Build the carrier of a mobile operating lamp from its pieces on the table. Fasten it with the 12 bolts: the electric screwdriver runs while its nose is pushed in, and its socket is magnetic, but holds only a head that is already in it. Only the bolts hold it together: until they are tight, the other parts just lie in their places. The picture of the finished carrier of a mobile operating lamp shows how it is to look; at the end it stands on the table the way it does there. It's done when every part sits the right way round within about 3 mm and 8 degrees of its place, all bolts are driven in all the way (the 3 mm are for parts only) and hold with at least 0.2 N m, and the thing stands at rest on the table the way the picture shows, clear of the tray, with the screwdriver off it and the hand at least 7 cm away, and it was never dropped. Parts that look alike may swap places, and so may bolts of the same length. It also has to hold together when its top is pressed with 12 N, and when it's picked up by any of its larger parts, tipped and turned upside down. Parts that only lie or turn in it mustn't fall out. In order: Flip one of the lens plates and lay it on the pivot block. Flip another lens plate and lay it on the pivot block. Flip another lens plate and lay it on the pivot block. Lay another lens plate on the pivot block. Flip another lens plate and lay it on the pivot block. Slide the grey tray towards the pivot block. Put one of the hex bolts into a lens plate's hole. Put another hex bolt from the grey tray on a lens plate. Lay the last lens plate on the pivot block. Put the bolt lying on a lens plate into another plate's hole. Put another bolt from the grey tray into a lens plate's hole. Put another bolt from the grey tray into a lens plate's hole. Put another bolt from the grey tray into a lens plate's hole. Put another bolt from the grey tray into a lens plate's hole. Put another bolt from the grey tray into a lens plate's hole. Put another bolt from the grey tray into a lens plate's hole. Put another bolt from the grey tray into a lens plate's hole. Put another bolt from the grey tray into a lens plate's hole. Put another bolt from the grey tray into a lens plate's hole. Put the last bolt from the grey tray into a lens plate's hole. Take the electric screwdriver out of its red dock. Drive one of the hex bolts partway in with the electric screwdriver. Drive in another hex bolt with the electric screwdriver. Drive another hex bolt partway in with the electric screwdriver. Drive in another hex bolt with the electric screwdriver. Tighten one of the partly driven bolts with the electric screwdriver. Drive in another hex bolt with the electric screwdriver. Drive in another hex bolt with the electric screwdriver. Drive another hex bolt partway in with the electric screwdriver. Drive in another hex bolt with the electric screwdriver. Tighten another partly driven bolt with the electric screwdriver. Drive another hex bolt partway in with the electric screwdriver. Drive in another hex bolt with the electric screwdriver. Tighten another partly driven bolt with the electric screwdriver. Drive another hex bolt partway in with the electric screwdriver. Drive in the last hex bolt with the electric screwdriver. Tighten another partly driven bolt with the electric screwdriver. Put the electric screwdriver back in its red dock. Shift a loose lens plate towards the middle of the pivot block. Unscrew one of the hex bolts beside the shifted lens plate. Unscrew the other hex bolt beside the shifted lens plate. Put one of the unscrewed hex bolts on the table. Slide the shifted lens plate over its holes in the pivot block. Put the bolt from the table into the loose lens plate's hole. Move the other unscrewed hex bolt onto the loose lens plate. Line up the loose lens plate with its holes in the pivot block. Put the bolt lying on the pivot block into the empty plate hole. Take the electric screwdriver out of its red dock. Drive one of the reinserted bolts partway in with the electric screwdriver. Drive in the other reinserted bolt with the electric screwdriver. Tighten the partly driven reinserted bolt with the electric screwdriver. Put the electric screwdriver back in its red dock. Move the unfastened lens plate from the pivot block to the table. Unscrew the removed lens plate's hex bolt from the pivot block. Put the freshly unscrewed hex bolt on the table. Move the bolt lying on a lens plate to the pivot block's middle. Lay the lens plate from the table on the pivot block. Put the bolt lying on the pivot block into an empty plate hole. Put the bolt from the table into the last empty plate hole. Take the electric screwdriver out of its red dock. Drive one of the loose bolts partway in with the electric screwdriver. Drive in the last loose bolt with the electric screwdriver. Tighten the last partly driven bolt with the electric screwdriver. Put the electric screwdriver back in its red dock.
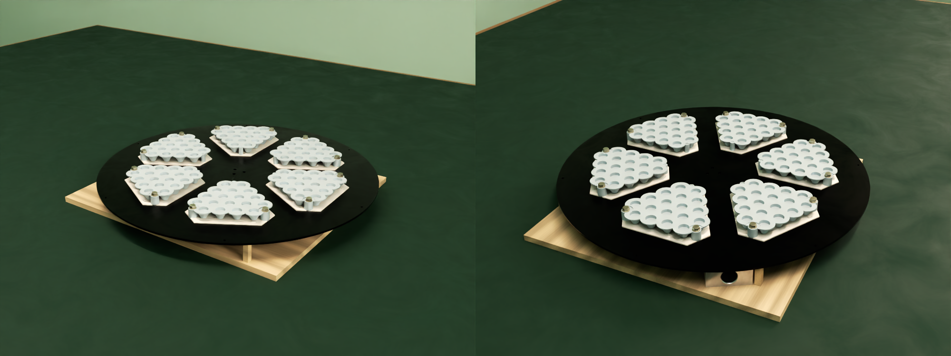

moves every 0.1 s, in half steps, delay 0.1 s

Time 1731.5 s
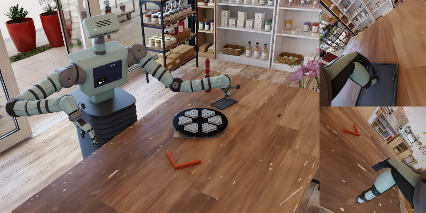C529 R401717571502600499574498432081t513489603i518587605m503589605e311683599 L592750712508600497485498401000t515466590i516455591m506463556e511714699

L500492503503516509500
L499494501501516510500i500501500
L499494501500516508500
L499492501500516508500
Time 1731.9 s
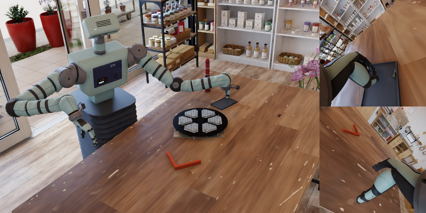C529 R401717571502600499574498432081t513489603i518587605m503589605e311683599 L592749712501600498473498404000t515466590i516455591m506464557e512714700

L499492501501516510500
L499490504501516510500i500502499
L500492503500516508500
L500492500500516508500
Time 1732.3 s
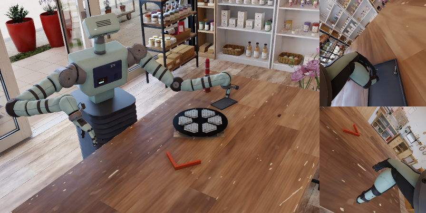C529 R401717571502600499574498432081t513489603i518587605m503589605e311683599 L593748712493600499461496408000t515466590i516455591m506464557e512714701

L500492500501516510500
L501492501501516510500
L500494503503514509500
L497494503501514507500
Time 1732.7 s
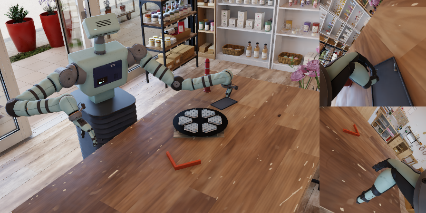C529 R401717571502600499574498432081t513489603i518587605m503589605e311683599 L593747712486599502451494413000t515466590i516455591m506464557e513712702

L499494501500516508500
L499492501501516510500
L499492501504516507500
L497492500506516506500
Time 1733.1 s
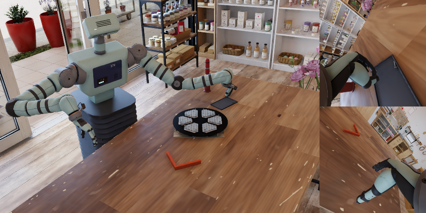C529 R401717571502600499574498432081t513489603i518587605m503589605e311683599 L593746713480598505441492420000t515466590i516455591m506464557e514712703

L497492500507516507500
L497494500507516507500
L499494501507516507500
L500494503508516506500
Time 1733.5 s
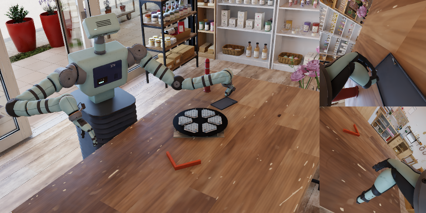C529 R401717571502600499574498432081t513489603i518587605m503589605e311683599 L593745712476596514432493427000t515466590i516455591m506464557e514713703

L499492501507516504500
L499492501506516506500
L500494500506516506500
L499494499508516506500
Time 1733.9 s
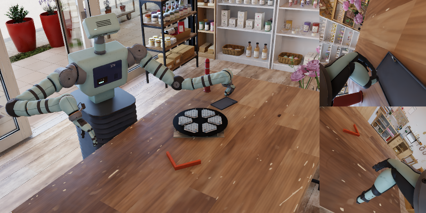C529 R401717571502600499574498432081t513489603i518587605m503589605e311683599 L593744712474594522424494436000t515466590i516455591m506464557e514713704

L497492500508516506500
L497494500506516506500
L499494501506516506500
L499494501507516507500
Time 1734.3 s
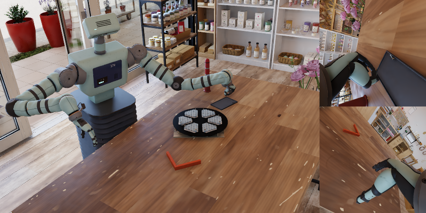C529 R401717571502600499574498432081t513489603i518587605m503589605e311683599 L593743712473591531416493445000t515466590i516455591m506464557e513714705

L499494501507516507500
L499494501507516504500
L499492499507516504500e501504513
L497494500507516507500
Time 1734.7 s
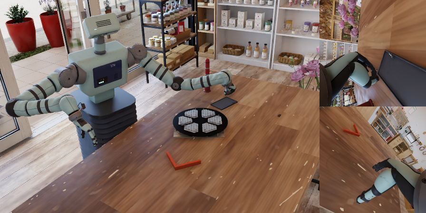C529 R401717571502600499574498432081t513489603i518587605m503589605e311683599 L594742712473588540411492456000t515466590i516455591m506464557e513715707

L499494501507516507500
L499492501506516506500
L497492503507516504500
L497494503508516506500
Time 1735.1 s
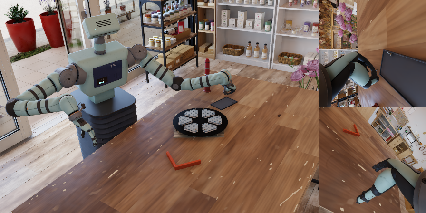C529 R401717571502600499574498432081t513489603i518587605m503589605e311683599 L594741712474584548406490467000t515466590i516455591m506464557e513717709

L497494500507516507500
L497494500506516506500
L496494501508516503500
L496494501510516502500
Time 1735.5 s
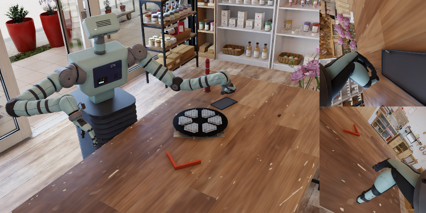C529 R401717571502600499574498432081t513489603i518587605m503589605e311683599 L594740712478580556403488478000t515466590i516455591m506464557e512718710

L496494501508516500500
L497494500508516500500
L497494500508514500500
L497494500508514500500
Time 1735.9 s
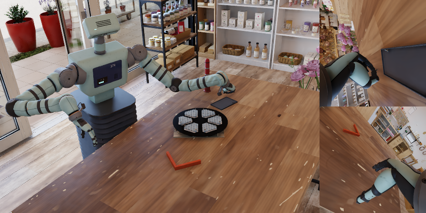C529 R401717571502600499574498432081t513489603i518587605m503589605e311683599 L593739711485576564401489489000t515466590i516455591m506464557e511721713

L497494503508516500500
L499492501510516499500
L497494500510516499500
L496494501508516500500
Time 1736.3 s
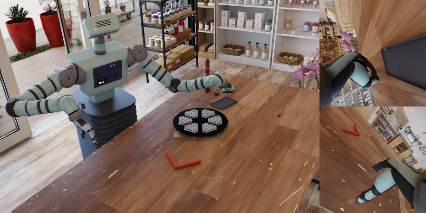C529 R401717571502600499574498432081t513489603i518587605m503589605e311683599 L593738711493571570401490501000t515466590i516455591m506464557e509723716

L496494501508516500500
L497494503508516500500t499499500
L497494503510516499500
L497494503510516499500
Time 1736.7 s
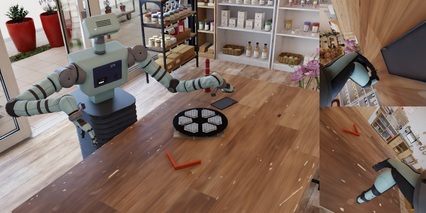C529 R401717571502600499574498432081t513489603i518587605m503589605e311683599 L593737711503565576401489513000t515466590i516455591m506464557e508725720

L496494501508516500500t500499500
L497492500508516500500
L496494501508516500500
L496494501508514500500
